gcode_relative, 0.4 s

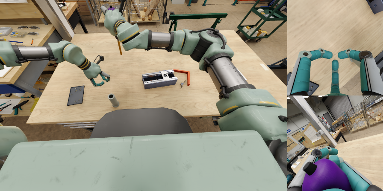R 651 145 384, 87 50 -3, 20 -39 -90, 10, tips 0 0 137, -14 -8 56, 18 -12 84. L 490 227 92, 5 -32 -95, -15 -94 31, 17, tips 0 16 132, 14 -8 133, -14 -8 132. Base. Camera 93 -1 591, 49 -3 -87, -5 -100 0

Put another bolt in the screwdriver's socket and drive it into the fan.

T1 G91 G1 X1.6 Y24.3 Z7.8 A0.0 B0.0 C0.0 S0.0
T2 G91 G1 X-17.2 Y89.7 Z-15.3 A9.3 B4.1 C17.8 S16.7
